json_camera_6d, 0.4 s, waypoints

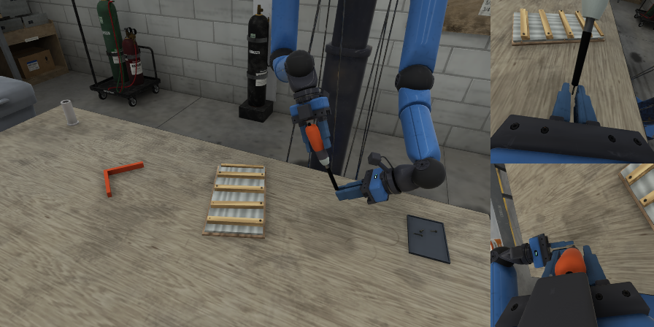R 198 -48 855, 24 97 6, -80 17 57, 39. L 276 84 900, -73 27 62, 43 -52 74, 12. Base. Camera 665, 1 -82 -58
{"right": {"position": [0.198, -0.048, 0.855], "rotation": [-0.544, 0.188, -0.817, -0.803, 0.166, 0.573], "gripper": 0.039}, "left": {"position": [0.276, 0.084, 0.900], "rotation": [-0.524, -0.809, -0.267, 0.432, -0.523, 0.735], "gripper": 0.012}, "base": [0.000, 0.000, 0.000]}

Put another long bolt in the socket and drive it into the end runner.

{"right": {"position": [0.194, -0.054, 0.852], "rotation": [-0.553, 0.184, -0.812, -0.796, 0.169, 0.581], "gripper": 0.001}, "left": {"position": [0.287, 0.084, 0.896], "rotation": [-0.520, -0.817, -0.247, 0.439, -0.504, 0.743], "gripper": 0.013}, "base": [0.000, 0.000, 0.000]}
